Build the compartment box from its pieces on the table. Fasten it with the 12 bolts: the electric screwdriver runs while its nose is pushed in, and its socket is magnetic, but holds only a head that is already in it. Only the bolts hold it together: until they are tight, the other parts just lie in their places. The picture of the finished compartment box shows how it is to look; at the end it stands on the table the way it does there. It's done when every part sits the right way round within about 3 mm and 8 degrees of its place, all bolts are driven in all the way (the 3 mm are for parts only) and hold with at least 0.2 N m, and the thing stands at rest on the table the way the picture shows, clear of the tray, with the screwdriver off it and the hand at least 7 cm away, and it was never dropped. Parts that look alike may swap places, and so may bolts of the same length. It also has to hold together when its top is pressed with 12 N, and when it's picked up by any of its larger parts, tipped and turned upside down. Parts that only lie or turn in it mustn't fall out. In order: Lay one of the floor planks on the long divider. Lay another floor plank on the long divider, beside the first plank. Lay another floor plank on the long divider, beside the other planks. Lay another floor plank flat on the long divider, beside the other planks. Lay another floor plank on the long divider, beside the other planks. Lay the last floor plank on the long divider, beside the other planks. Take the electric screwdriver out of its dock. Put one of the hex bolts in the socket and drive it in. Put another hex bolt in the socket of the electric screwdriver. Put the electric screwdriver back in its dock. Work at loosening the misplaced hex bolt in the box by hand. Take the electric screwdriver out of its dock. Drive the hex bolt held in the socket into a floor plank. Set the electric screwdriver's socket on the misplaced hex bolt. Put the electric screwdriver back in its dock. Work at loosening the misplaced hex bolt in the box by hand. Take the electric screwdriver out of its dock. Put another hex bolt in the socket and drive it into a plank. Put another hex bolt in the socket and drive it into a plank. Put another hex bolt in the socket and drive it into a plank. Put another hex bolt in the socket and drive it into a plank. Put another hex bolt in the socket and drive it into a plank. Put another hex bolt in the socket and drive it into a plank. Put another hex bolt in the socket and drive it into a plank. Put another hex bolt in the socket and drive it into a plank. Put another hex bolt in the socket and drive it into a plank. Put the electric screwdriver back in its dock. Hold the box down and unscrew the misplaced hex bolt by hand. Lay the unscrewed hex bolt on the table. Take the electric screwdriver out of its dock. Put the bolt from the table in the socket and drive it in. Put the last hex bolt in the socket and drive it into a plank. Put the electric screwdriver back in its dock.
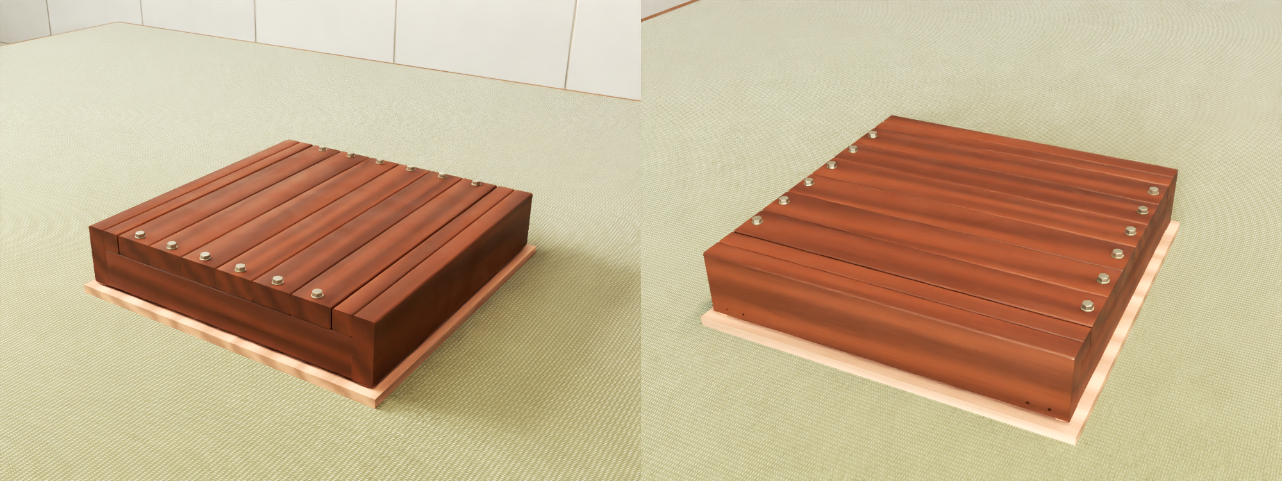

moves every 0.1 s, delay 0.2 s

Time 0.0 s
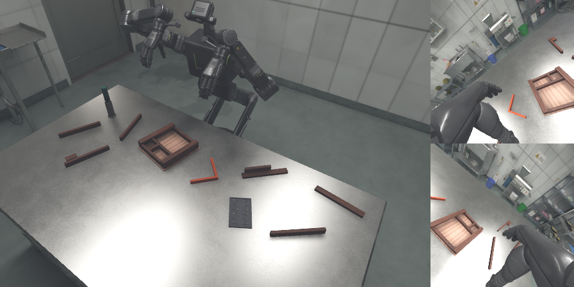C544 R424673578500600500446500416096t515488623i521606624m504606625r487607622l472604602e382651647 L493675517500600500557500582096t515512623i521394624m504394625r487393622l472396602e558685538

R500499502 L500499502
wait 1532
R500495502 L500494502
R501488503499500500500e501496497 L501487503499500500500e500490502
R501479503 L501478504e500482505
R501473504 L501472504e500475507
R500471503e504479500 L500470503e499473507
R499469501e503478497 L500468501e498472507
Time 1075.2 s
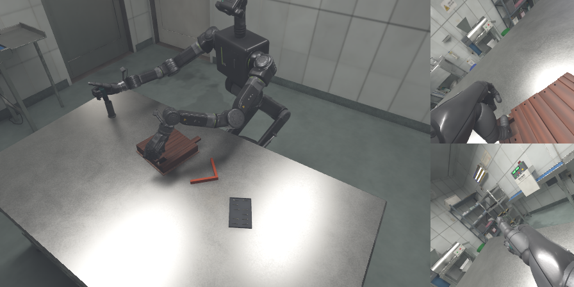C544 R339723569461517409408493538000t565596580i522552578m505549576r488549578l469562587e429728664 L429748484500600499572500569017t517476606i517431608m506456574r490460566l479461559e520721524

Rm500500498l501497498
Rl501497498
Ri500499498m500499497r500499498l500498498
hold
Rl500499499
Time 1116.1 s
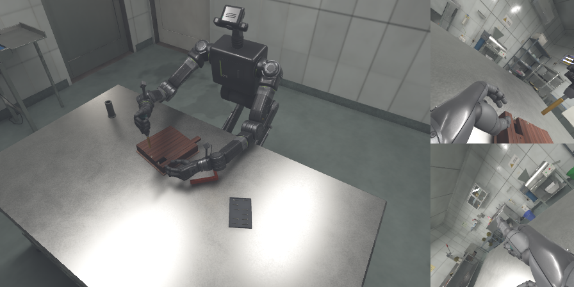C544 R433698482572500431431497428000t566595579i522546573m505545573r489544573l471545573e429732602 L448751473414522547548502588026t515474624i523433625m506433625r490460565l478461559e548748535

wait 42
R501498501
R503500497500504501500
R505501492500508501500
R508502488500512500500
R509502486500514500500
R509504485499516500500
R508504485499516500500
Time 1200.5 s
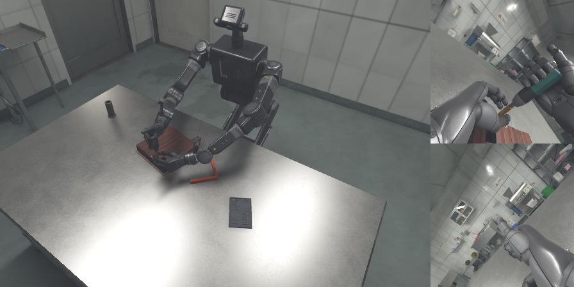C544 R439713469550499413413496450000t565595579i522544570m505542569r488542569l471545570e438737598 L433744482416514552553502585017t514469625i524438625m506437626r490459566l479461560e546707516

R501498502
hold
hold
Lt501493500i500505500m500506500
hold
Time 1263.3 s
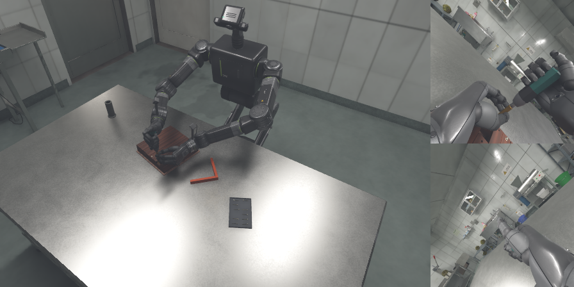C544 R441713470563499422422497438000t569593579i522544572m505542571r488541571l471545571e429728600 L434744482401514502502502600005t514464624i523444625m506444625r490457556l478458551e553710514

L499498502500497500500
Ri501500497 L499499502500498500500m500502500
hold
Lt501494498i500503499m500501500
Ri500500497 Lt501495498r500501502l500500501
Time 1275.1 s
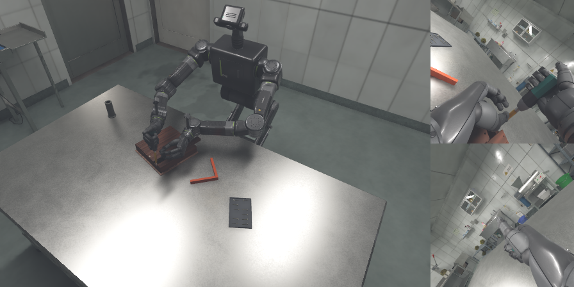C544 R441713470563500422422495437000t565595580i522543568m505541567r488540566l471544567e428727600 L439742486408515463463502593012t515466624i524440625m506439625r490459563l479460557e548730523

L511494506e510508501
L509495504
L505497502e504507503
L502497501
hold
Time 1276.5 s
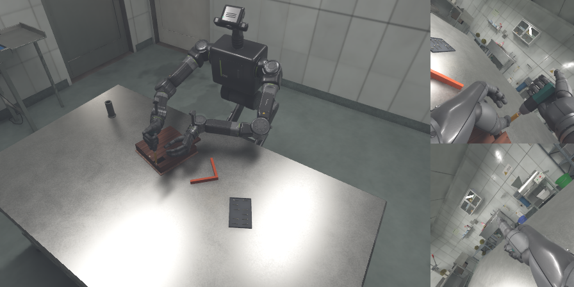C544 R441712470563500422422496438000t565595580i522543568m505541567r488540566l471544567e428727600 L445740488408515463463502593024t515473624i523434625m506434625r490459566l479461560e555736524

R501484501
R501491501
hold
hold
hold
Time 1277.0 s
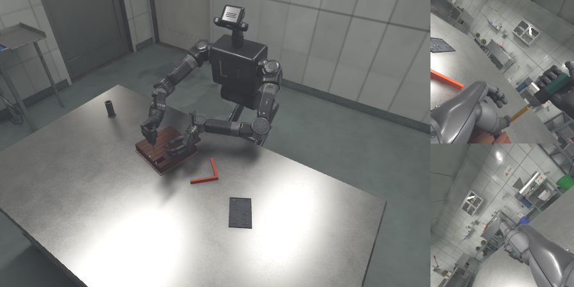C544 R441703470562500422422495438000t565595580i522543568m505541567r488540566l471544566e427723599 L445740488408515463463502593024t515473624i523434625m506434625r490459566l479461560e555736524

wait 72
R500495502 L502497501
R499487505500501501500 L505493503e503506503
R498480509500503501500 L510488504e507509504
R495479516501506500500 L516485505
R490482523501510500500 L521481505
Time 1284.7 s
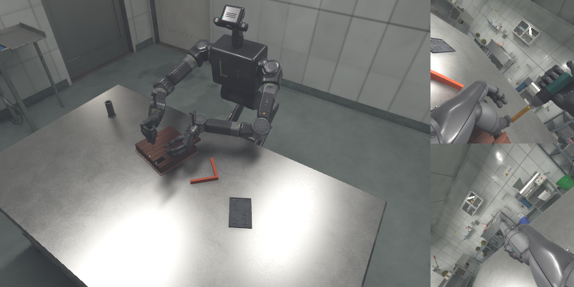C544 R440701471562500422422495438000t565595580i522543568m505541567r488540566l471544566e427723599 L445739488408515463463502593024t515473624i523434625m506434625r490459566l479461560e556737524

R484486532500513500500 L526478504
R480491538499516500500r500500497e503529518 L530476503
R476495543499518500500 L533474501
R475496546499518500500 L535472500
R476496547500518499500e502523521 L532475500e525508503
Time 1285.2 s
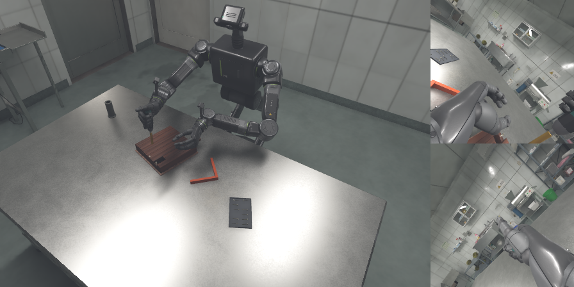C544 R433694483546500411412495454000t565595580i522543568m505541567r488540565l471544566e428733605 L457730490408515463463502593024t515473624i523434625m506434625r490459566l479461560e565736522

R478495547500518499500 L528478500e517525515
R477495547500519499500 L520485500e508531520
R476495547499519500500 L513489500e502523517
R475496549500519500500 L506495500
R476496550500518500500l500500499e498510519
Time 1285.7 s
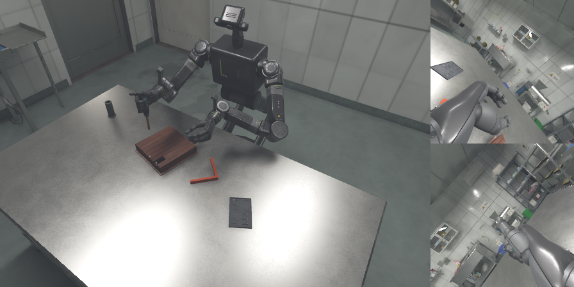C544 R419692507516498401401496485000t565595580i522543568m505541567r488540565l471544566e428745616 L472718490408515463463502593024t515472624i523434625m506434625r490459566l479461560e576742525

R477496550500518499500
R478496548500518499500e497506517 L501499501
R481495542500515499500
R485496534500512500500i500500497
R489498525500509500500
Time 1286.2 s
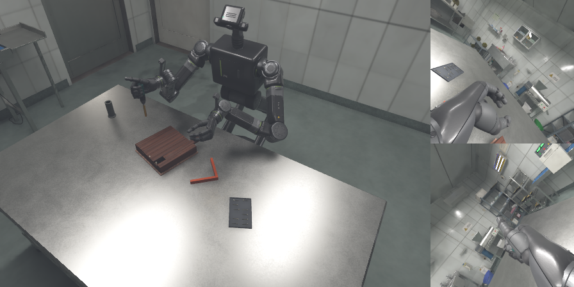C544 R406691529486497401401497514000t565595580i522543568m505541567r488540565l471544566e428750625 L473717490408515463463502593024t515472624i523434625m506434625r490459566l479461560e576745527

R493499515501507500500
R497498507
R500498502
Re497498501
hold
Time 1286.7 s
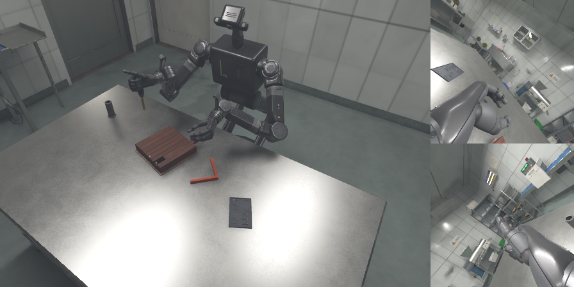C544 R399690543469497405405498531000t565595580i522542568m505541566r488539565l471544566e428751629 L473717490408515463462502593024t515472624i523434625m506434625r490459566l479461560e576745527

Rm500501497
hold
Rl500500499 L501498500
L501494499498500502500
L502488498496500504500
L504481497494501506500
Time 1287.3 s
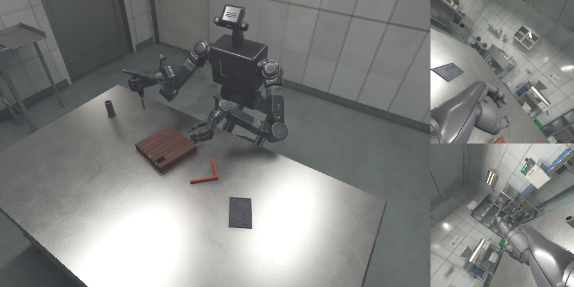C544 R399690543469497405405498532000t565595580i522542568m505541566r488539565l471544566e427751630 L473717490408515463463502593024t515472624i523434625m506434625r490459566l479461560e576745527

L506473496491503508500
L508466496488504510500
L509460497485505512500e512492495
R501499501500500499500 L510455500483506512500
L511452505481508512500e515489493
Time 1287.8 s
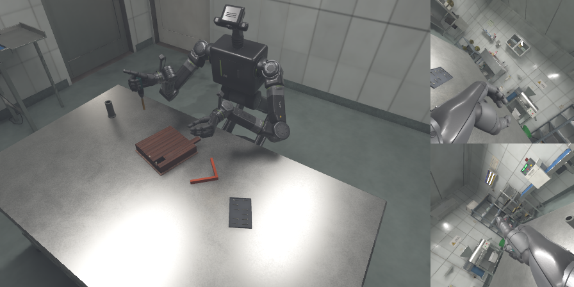C544 R399690543469497405405498532000t565595580i522542568m505540566r488539565l471544566e427751629 L475706488406499465465510593024t515472624i523434625m506434625r490459566l479461560e579743526

R501498501 L513450511479510511500
L514451517477513509500e520486495
L513455523475514506500
L513461528474516502500e523483496
L511471532474517496500
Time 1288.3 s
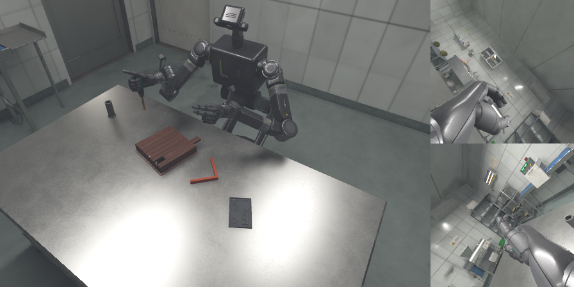C544 R399690543469497405405498532000t565595580i522542568m505540566r488539565l471544566e427751629 L480681492405472486476537590024t515472624i523434625m506434625r490459566l479461560e588737523

L509480534475516491500e523481496
L507490536475516486500e522482497
L505501534476514482500
L505511530477511477500
L505519524478508474500e518480499
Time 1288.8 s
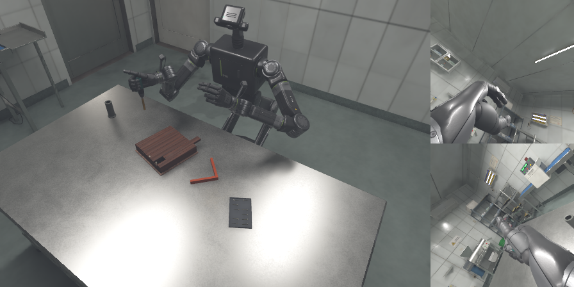C544 R399690543469497405405498532000t565595580i522542568m505540566r488539565l471544566e427751629 L484668509404484524505574567024t515472624i523434625m506434625r490459566l479461560e600728521

L508524516480505472500e515484501
L511530505482500470500e514485502
L517531496483497469500e516482502
L522532487486493469500e516482502
L527529480488489470500e515483503
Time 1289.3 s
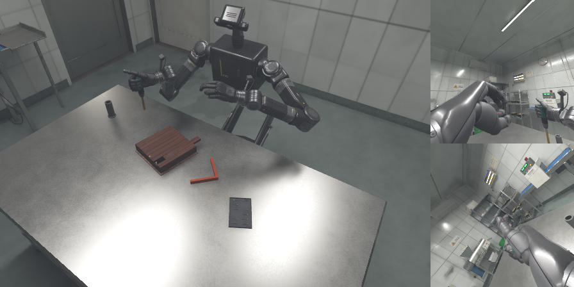C544 R399690543469497405405498532000t565595580i522542568m505540566r488539565l471544566e427751629 L488680519414539532549580536024t515472624i523434625m506434625r490459566l479461560e610718521

L530524475490486472500
L534519472491483475500e514484505
L537516471492482477500
L538511472494481480500e511489505
L536506475495482483500
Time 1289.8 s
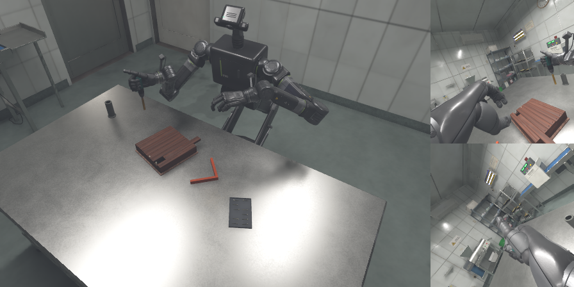C544 R399690543469497405405498532000t565595580i522542568m505540566r488539565l471544566e427751629 L503696507441581505577553536024t515472624i523434625m506434625r490459566l479461560e618709523

L534502478496483486500
L532500481496485488500e506493503
L527499486497487491500
L522498490497489493500
L515497493498492495500
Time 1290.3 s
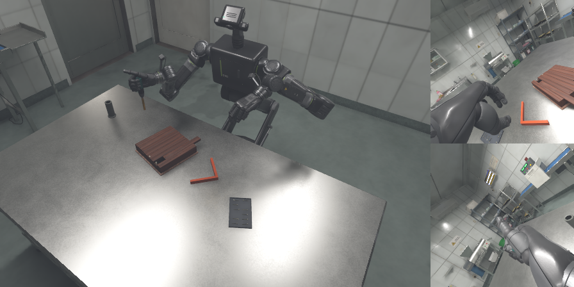C544 R399690543469497405405498532000t565595580i522542568m505540566r488539565l471544566e427751629 L523700494468594484575535557024t515472624i523434625m506434625r490459566l479461560e624703526

L509498497499495497500
hold
L501498501
hold
hold
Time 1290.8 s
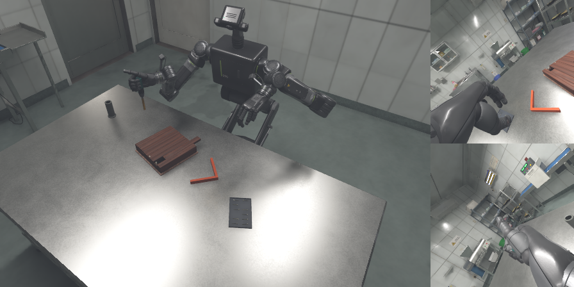C544 R399690543469497405405498532000t565595580i522542568m505540566r488539565l471544566e427751629 L531700490478595478569531565024t515472624i523434625m506434625r490459566l479461560e625702527

hold
Le496505498
Le491514496
Le485522493
Le481526492
Le477528492
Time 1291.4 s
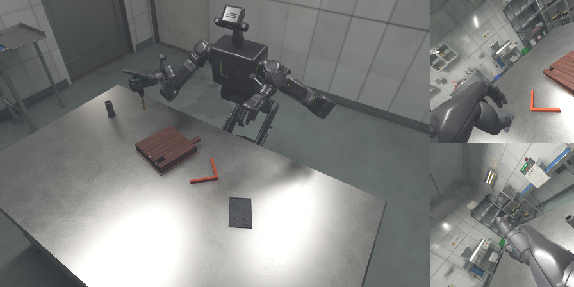C544 R399690543469497405405498532000t565595580i522542568m505540566r488539565l471544566e427751629 L531700490478595478569531565024t515472624i523434625m506434625r490459566l479461560e624704526

Le473529492
Le470529493
Le466529493
Le464527494
Le464524495
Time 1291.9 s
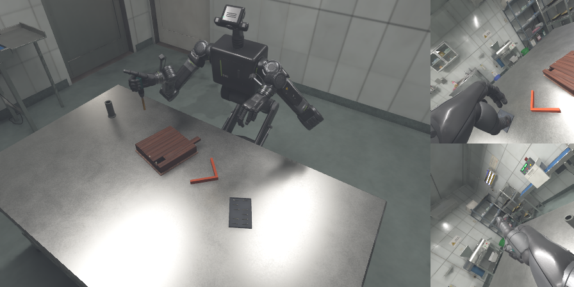C544 R399690543469497405405498532000t565595580i522542568m505540566r488539565l471544566e427751629 L531700490478595479569531565024t515472624i523434625m506434625r490459566l479461560e612719523

Le475514498
hold
hold
hold
L500499501
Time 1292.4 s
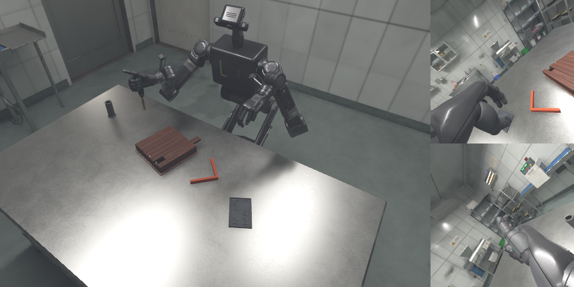C544 R399690543469497405405498532000t565595580i522542568m505540566r488539565l471544566e427751629 L530700490478595479569531565024t515472624i523434625m506434625r490459566l479461560e598728521

hold
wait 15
R495499504
R485499509501499500500
R474500515501498500500e488497524
R467500519500498500500
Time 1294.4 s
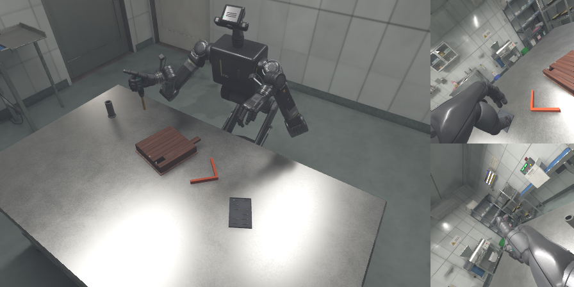C544 R398690543469497405405498531000t565595580i522542568m505540566r488539565l471544566e427751630 L531700490478595478569531565024t515472624i523434625m506434625r490459566l479461560e598728521

R462502522500498500500e485494535
R460501523500498500500
R457501525501498500500
R457501526e489489536
R456502526500499500500
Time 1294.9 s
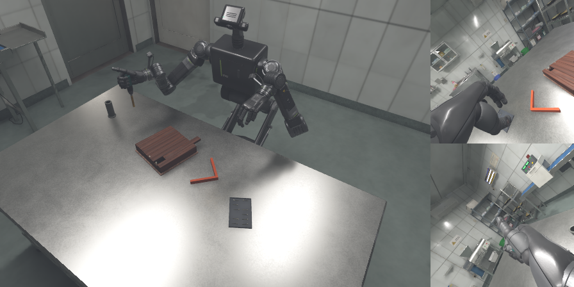C544 R381691552472497404404498528000t565595580i522542568m505540566r488539565l471544566e421749645 L530700490478595478569531565024t515472624i523434625m506434625r490459566l479461560e598728521

R457502525500499499500e491487532
R458502524
R458501524501499500500e491483527
R461501522
R466500520500499500500
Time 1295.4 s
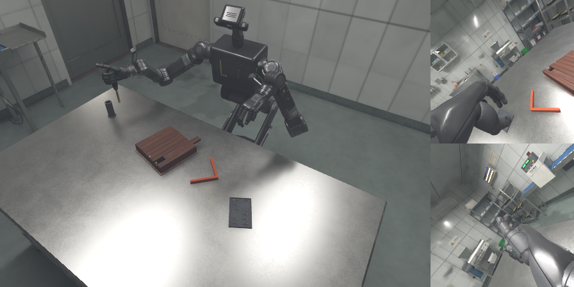C544 R361692563474497403403499526000t565595580i522542568m505541566r488539565l471544566e416743661 L530700490478595478569531565024t515472624i523434625m506434625r490459566l479461560e598728521

R473500515500499500500e494486514
R481499511
R489499506
hold
R500498501
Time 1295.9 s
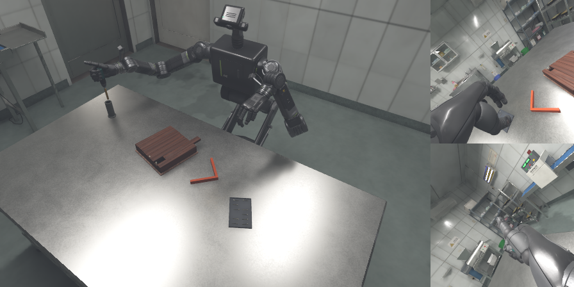C544 R342694573477497403403498524000t565595580i522542567m505541566r488539565l471544566e413736670 L530700490478595478569531565024t515472624i523434625m506434625r490459566l479461560e598728521

hold
hold
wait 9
R501500501
R501503501
R502507501
